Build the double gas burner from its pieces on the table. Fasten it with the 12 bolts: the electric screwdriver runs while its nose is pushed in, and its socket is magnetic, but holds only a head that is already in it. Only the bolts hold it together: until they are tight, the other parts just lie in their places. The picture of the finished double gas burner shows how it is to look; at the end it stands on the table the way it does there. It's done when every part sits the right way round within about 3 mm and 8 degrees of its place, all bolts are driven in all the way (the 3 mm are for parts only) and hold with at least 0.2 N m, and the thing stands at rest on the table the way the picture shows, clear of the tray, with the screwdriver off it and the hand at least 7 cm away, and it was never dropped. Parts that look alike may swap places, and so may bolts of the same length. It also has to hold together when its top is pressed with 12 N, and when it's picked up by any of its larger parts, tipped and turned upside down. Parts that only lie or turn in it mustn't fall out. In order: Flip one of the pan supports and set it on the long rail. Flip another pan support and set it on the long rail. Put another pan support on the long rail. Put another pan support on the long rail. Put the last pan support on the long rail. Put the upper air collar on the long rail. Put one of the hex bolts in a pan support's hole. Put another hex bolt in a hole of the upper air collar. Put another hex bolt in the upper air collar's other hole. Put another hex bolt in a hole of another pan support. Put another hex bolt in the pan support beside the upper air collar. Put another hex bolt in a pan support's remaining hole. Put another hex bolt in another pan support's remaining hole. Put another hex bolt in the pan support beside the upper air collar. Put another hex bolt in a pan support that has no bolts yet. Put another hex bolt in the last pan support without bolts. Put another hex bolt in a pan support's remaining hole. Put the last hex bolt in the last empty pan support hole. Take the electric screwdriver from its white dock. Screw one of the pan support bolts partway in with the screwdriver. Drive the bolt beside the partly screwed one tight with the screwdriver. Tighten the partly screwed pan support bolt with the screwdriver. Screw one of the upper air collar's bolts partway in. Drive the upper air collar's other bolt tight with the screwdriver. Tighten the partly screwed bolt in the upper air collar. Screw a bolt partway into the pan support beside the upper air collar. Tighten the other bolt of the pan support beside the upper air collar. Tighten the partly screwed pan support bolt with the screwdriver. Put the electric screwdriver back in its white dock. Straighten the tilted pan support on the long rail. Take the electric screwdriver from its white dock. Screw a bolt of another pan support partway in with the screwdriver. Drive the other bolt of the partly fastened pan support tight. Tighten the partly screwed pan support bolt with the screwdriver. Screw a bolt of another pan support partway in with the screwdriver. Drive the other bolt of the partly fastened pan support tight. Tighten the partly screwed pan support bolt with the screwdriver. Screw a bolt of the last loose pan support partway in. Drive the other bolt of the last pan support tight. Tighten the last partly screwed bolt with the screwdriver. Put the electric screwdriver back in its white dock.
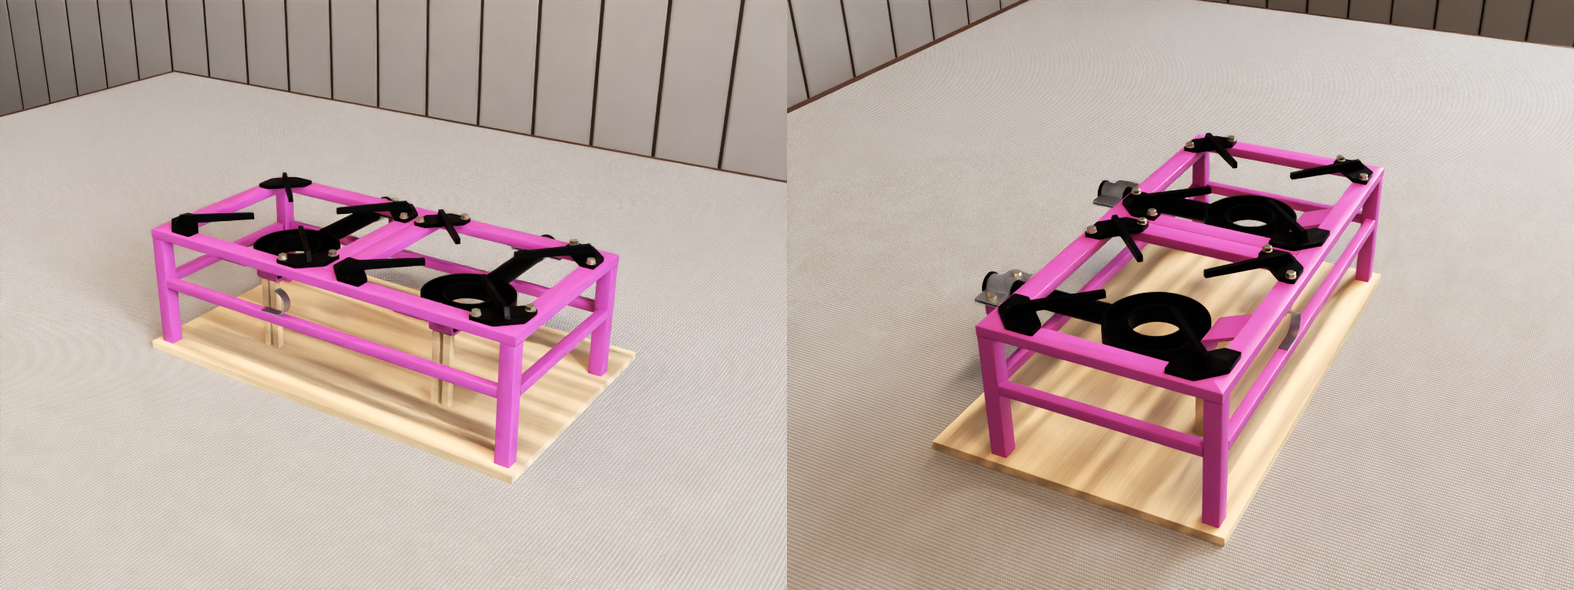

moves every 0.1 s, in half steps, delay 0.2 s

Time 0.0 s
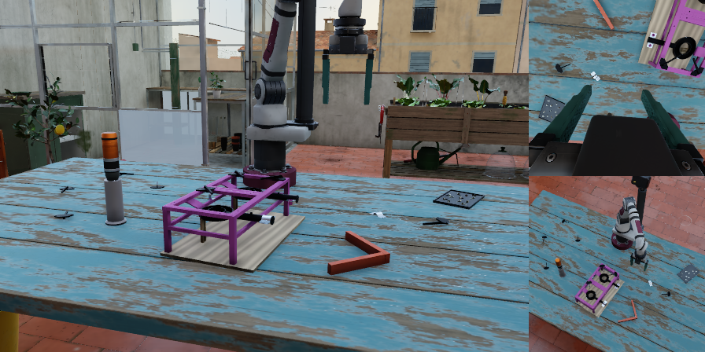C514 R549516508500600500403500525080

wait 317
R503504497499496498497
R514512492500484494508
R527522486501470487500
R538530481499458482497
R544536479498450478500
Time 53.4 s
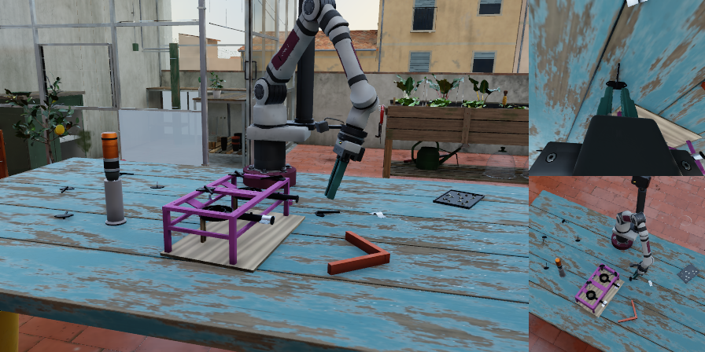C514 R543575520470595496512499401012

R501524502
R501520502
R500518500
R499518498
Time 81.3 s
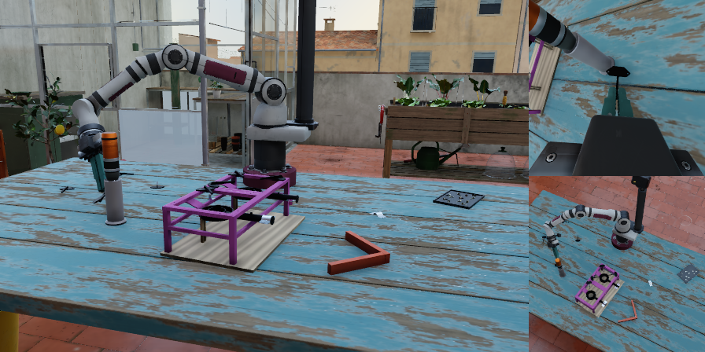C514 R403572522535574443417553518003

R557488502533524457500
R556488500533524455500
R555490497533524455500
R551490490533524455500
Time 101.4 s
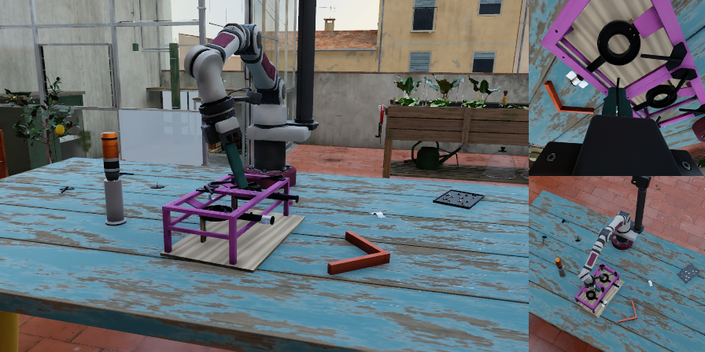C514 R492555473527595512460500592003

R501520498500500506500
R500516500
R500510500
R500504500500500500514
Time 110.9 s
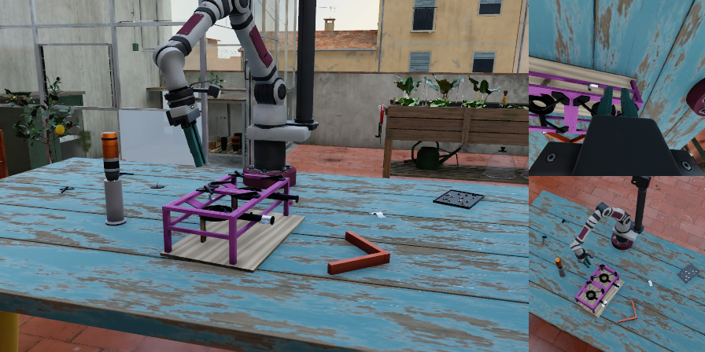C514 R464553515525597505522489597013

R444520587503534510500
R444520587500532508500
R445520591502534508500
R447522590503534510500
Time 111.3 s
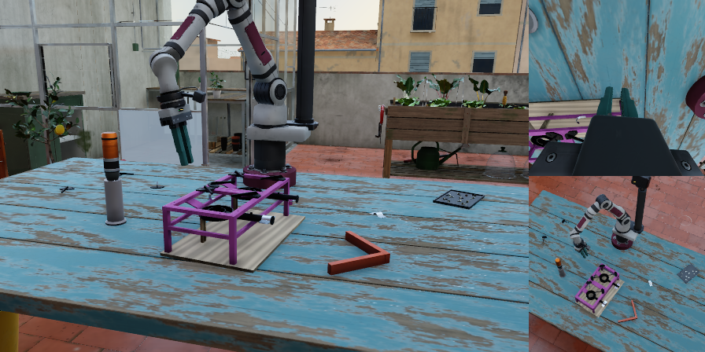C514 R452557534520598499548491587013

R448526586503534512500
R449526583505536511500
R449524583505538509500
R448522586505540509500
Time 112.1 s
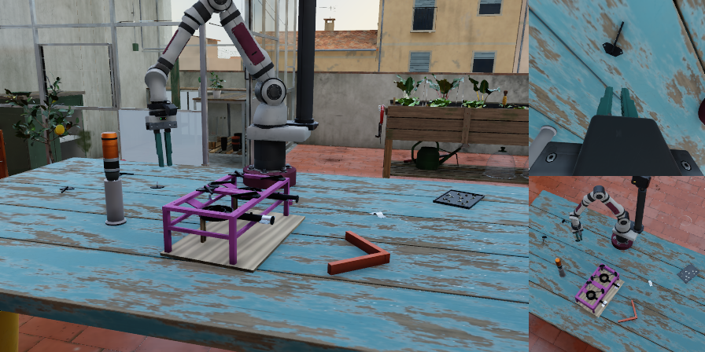C514 R429568572506600493588498547013

R464528554504528505500
R478526533503518503500
R490514515
R495504505
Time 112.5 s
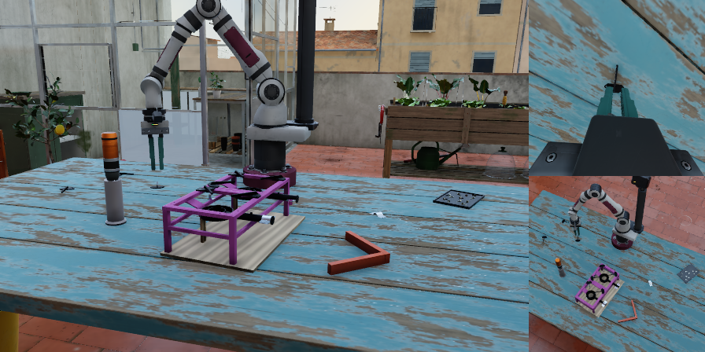C514 R420574585502600494597499524013

hold
hold
hold
hold
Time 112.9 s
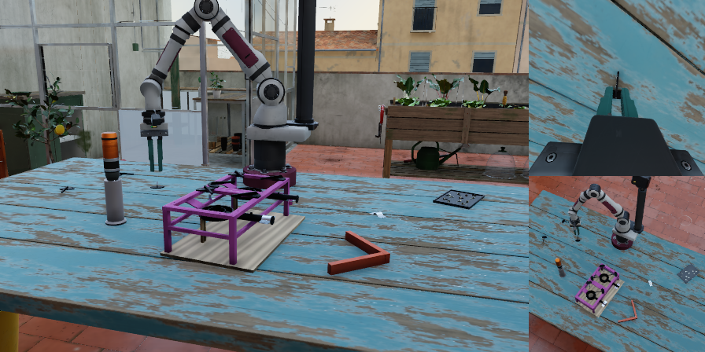C514 R419575586501600495598500522013

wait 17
R502512499
R502530499
R502534499
R502526499501498502500
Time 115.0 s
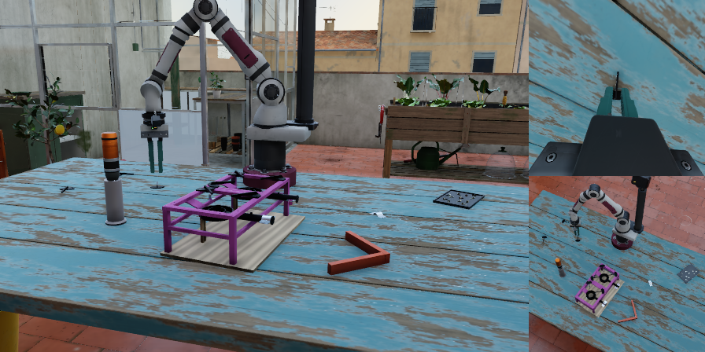C514 R419576586501600495598500522013

R502520499
R502518499
R500518500
R498516501
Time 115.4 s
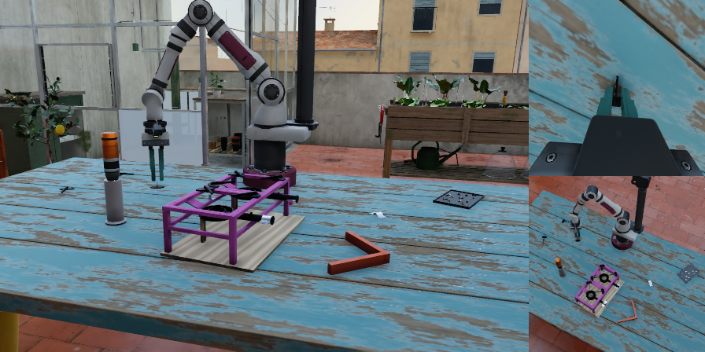C514 R420583586501600495597500523013

R498512501
R500506500500500500497
R499502498500500500507
R499502498
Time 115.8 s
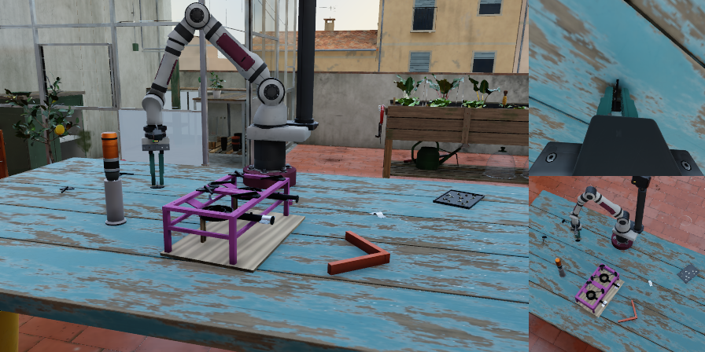C514 R419586586501600495597500523013

R498504499
R499504498498500501490
R498504499498500501490
hold
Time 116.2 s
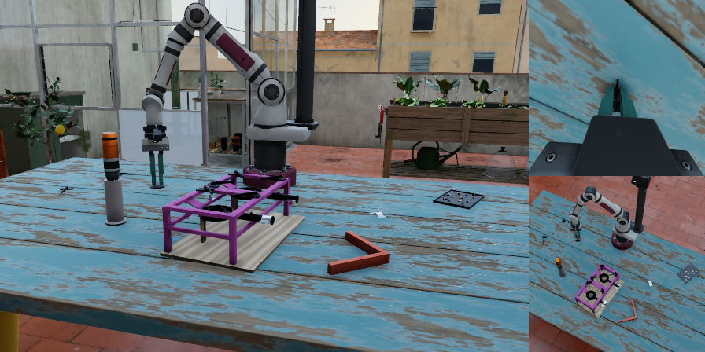C514 R420586586501600496597500523010

hold
hold
hold
hold
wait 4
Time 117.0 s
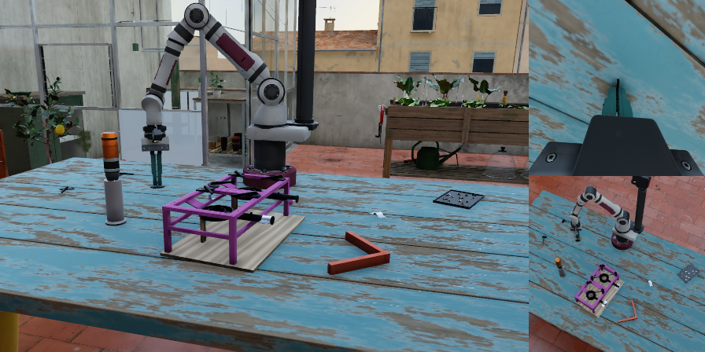C514 R419586586501600495597500523002

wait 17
R499500498
R502478493498498501500
R510454483494494502500
R522450454487484504500
R537456427479476506500
R546464412481476506500
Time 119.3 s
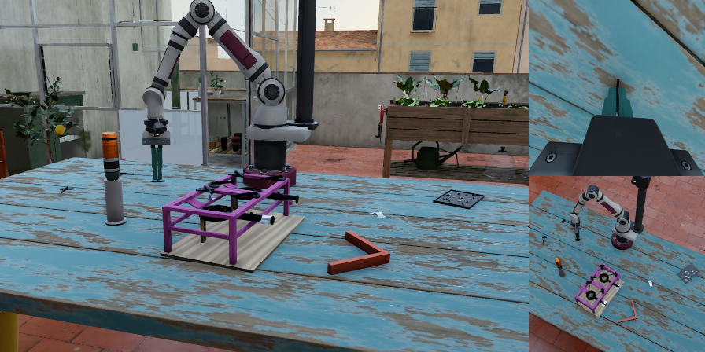C514 R421579583500600492596503526002

R548470407487478504500
R550474407496484499500
R554474405503488495500
R554476405509492495500
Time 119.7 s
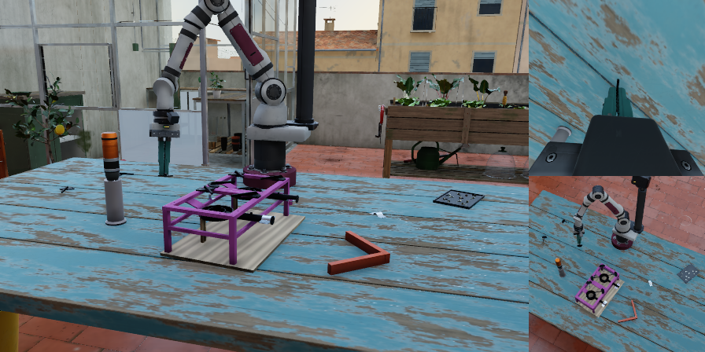C514 R429573566497598482591510540002

R550476407515494496500
R537472404523494500500
R524466402528494504500
R507462407530490502500
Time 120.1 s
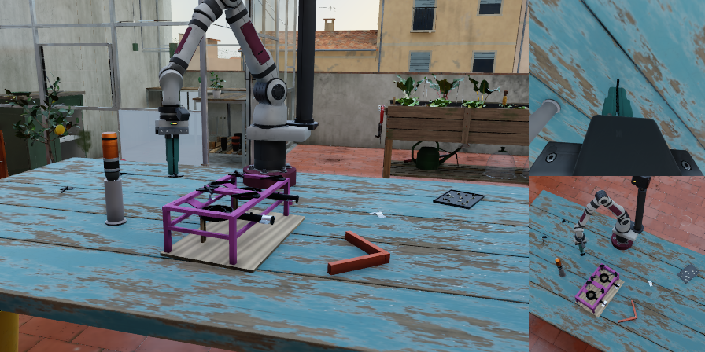C514 R441567543500600493588503548002

R493458410530486497500
R494460408527482486500
R507464402521480473500
R530472402510480464500
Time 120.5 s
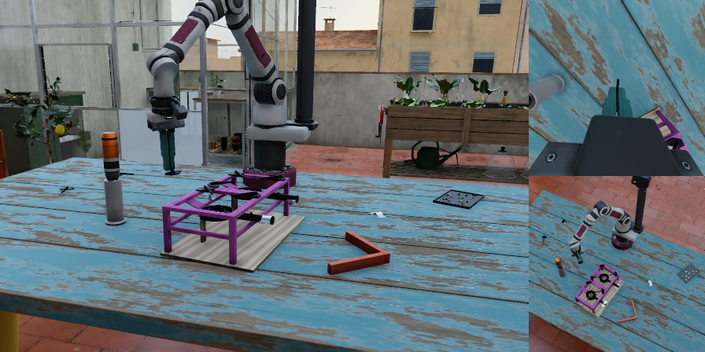C514 R442558523500599517583491555002

R547476403501484466500
R557482409
R561486414497504505500
R555490418493516527500
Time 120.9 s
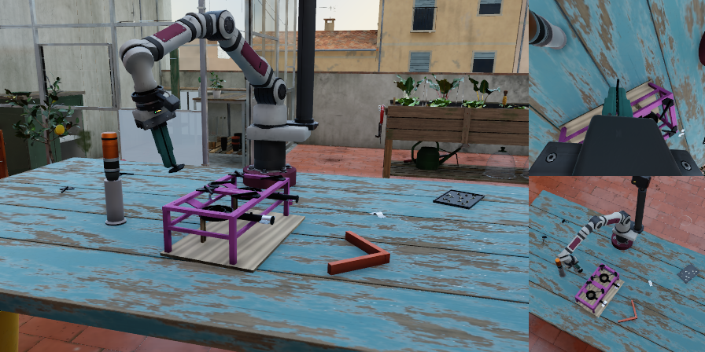C514 R450551502519595525571469563002

R547494418489526543500
R548494413481530541500
R553494408474528532500
R556502405474524518500
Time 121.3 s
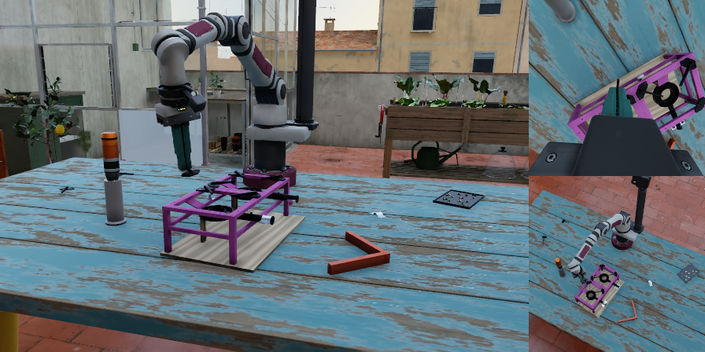C514 R461549484501598519583489554002

R560512406476518505500
R568520416479510492500
R568524426481504485500
R551528446485500485500
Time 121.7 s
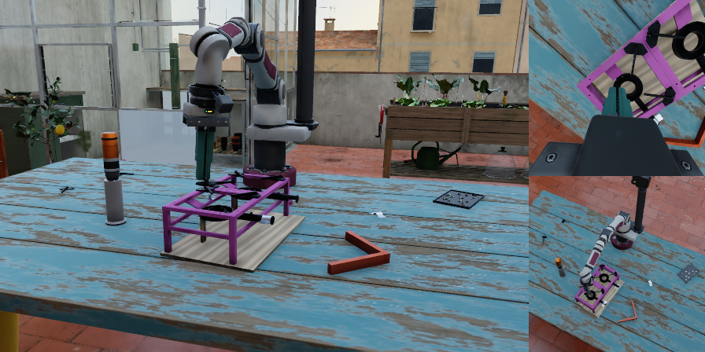C514 R472550467492599506591505541002

R532530466490500488500
R516518483
hold
hold
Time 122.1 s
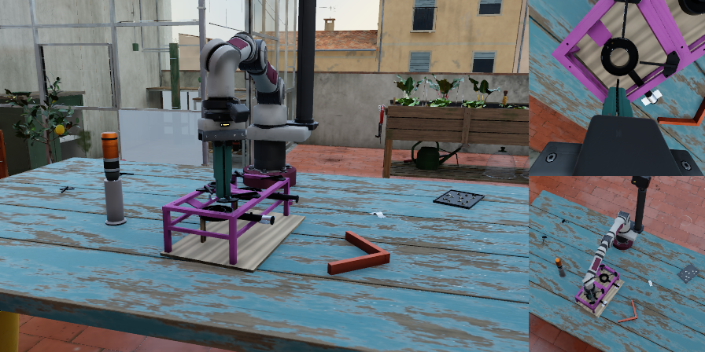C514 R484556455502600496592500540002

hold
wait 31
R499504498499500498500
R500512494501500496500
R502518493
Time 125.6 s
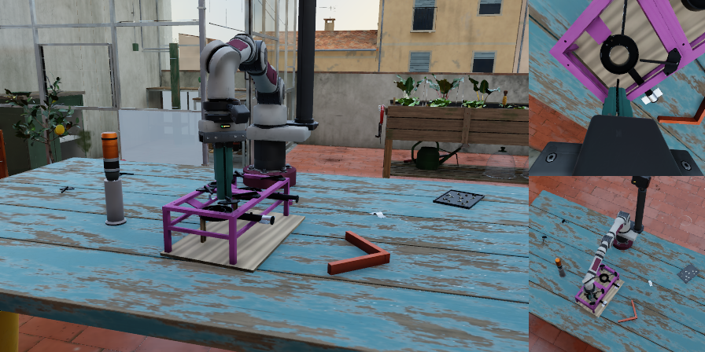C514 R484557454502600495592500539002

R501518498
R501514498
R499508498
R500502500500500500514
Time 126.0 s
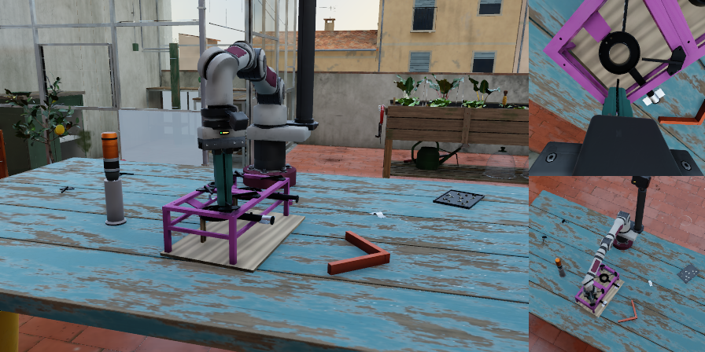C514 R484560453504600496592498539002

R500502500500500500511
hold
R500500500
hold
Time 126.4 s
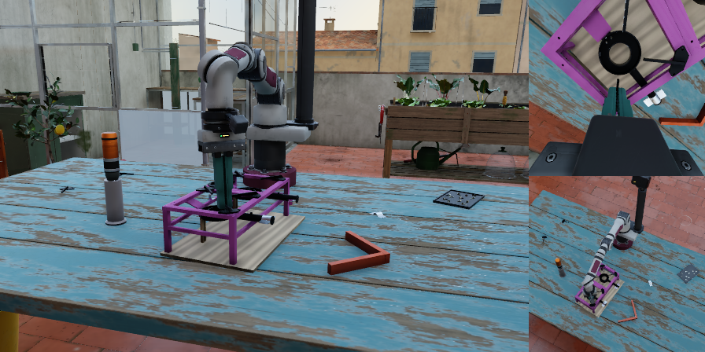C514 R484561453504600496592498539009

hold
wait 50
R498492501
R495472504501500498500
R484460515505502495503
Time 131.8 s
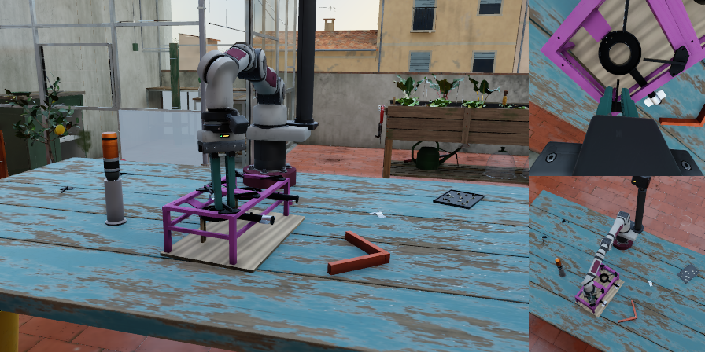C514 R484561453504600496592498539013

R462466540507502488500
R440476561509504481500
R431486572511504480496
R428492577508502483500
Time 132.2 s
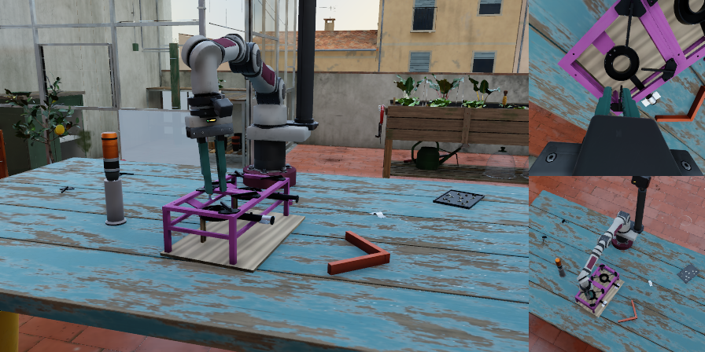C514 R478553459511599499592491538016

R425494580505502488500
R425496580502502493500
R427498579500500500500
R427500579498498507500
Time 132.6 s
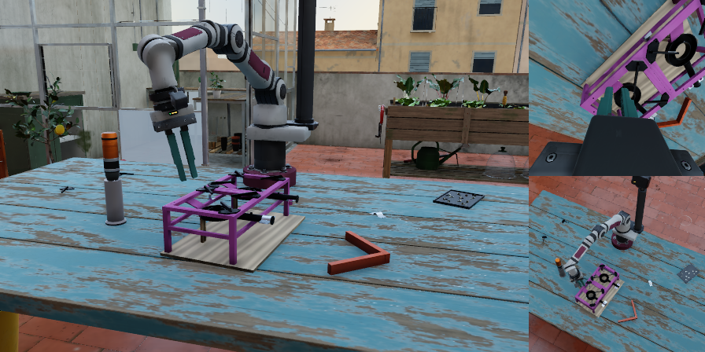C514 R462552475522598502591479536012

R428504581495496512500
R428506583494496516500
R426506584495494520500
R424506582496494522500
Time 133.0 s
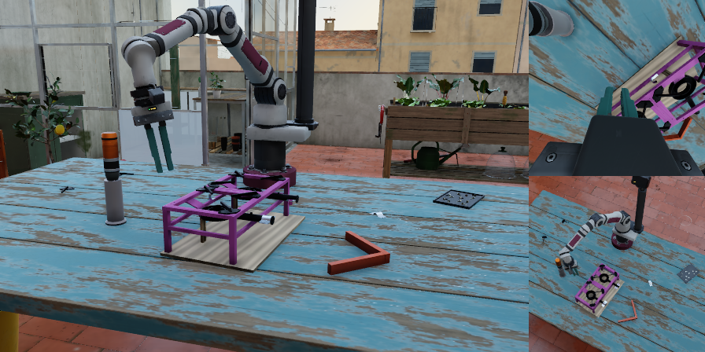C514 R446552493517599498591485538012

R420510577498494521500
R417514572500494521500
R415518568499496519500
R416520564501496516500
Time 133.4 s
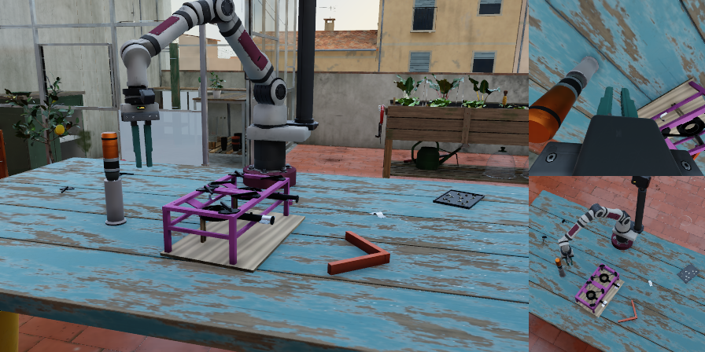C514 R429554510502600494591501542012

R419520565502498516500
R420520569506498513500
R421522573507498510500
R423520574510500505500
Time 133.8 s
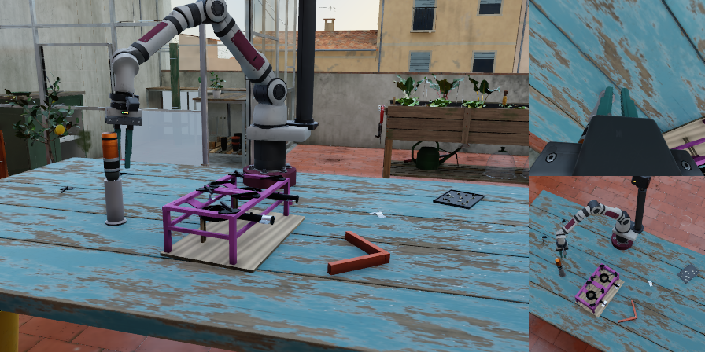C514 R412558524491599494589510544012

R424516576511504503500
R425516578511506501500
R424520576509510502500
R421522573507514502500
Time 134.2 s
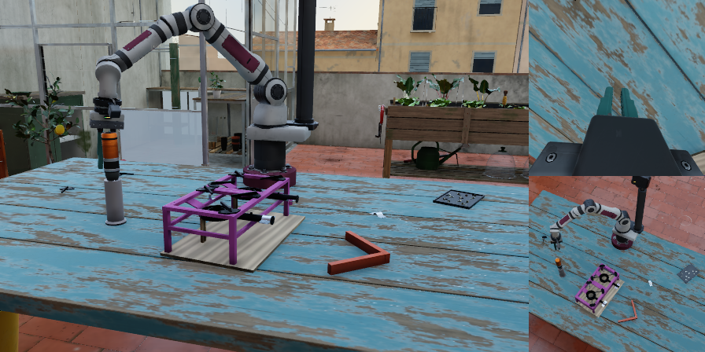C514 R395562541489599501590509543012

R417520567501516504500
R414520564497518505500
R412522563494520508500
R410522563491522511500
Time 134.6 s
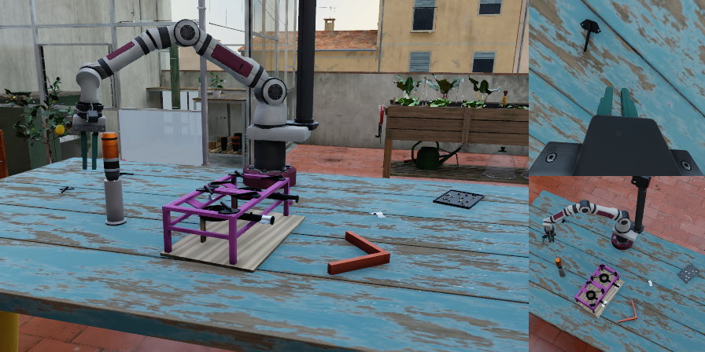C514 R380566554489599504593508535012

R416524564489520513500
R429524558491518513500
R448522542493514510500
R468518526494508508500
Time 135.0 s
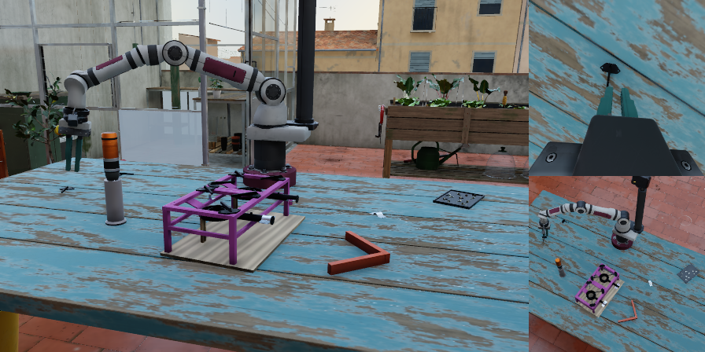C514 R360571570484599499597516518012

R485510513497504505500
hold
R498500499
hold
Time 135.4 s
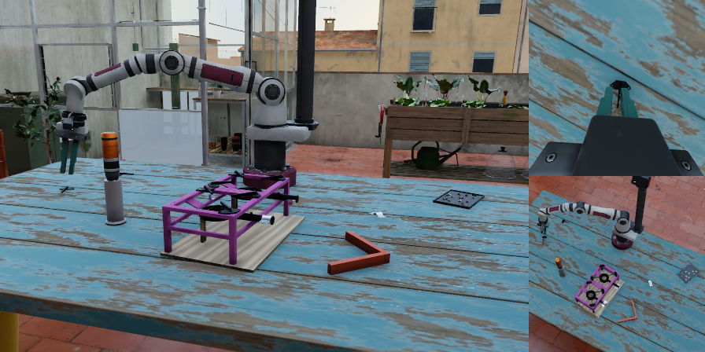C514 R355574575480598497597520512012

hold
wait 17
R500506494
R500520477
R500530465
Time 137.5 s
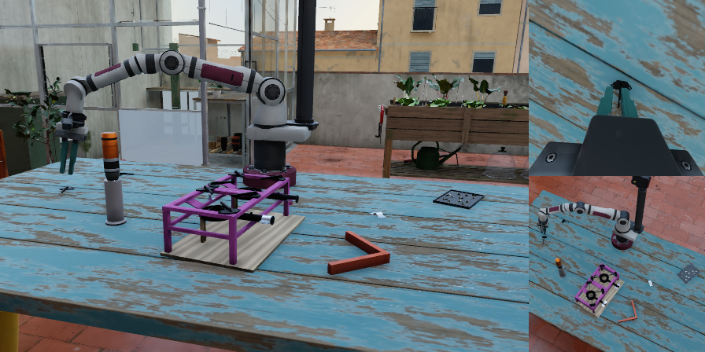C514 R354574575479598497597521512012

R501528468
R504522476
R504518484500498500500
R504516491
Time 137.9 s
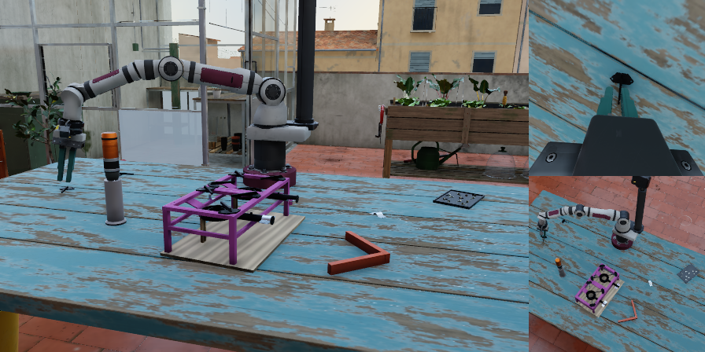C514 R355579569480598497597521512012

R502518493
R501518496
R499510498
R502504499501500502497
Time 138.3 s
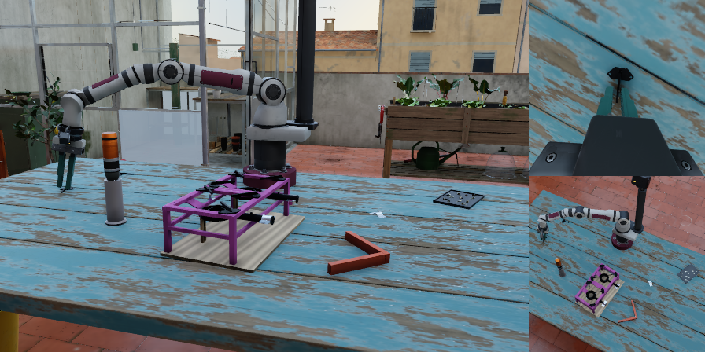C514 R355583566480598497597520513012

R502504499501500502507
R500502500500500500504
R500502500
hold
